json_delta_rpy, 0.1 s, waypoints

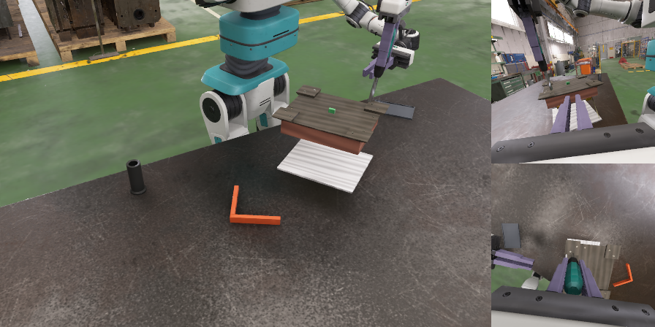R 548 -62 334, -2 -5 -100, 21 -98 4, 27. L 449 70 220, -1 -99 -14, -100 0 0, 13. Base. Camera 1045 -1125 802, -56 58 -59, 72 69 0

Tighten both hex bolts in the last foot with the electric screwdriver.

{"right": {"position": {"x": -2.6, "y": 3.3, "z": 1.3}, "rotation": {"roll": -0.6, "pitch": -1.9, "yaw": -36.0}, "grip": 0.00}, "left": {"position": {"x": -0.3, "y": 0.0, "z": -0.2}, "rotation": {"roll": 0.0, "pitch": 0.1, "yaw": -0.1}}, "base": {"forward": 0.0, "left": -0.1, "turn_left": 0.0}}
